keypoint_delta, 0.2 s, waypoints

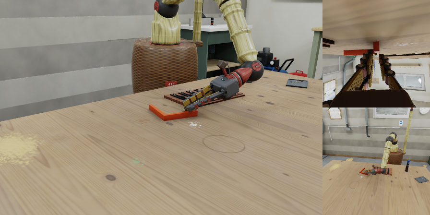R 108 350 1064, -84 39 -37, 40 0 -92, 15. Base. Camera 389, 0 32 95, 100 -2 0

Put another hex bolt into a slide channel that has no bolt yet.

R504513503494479490491479498
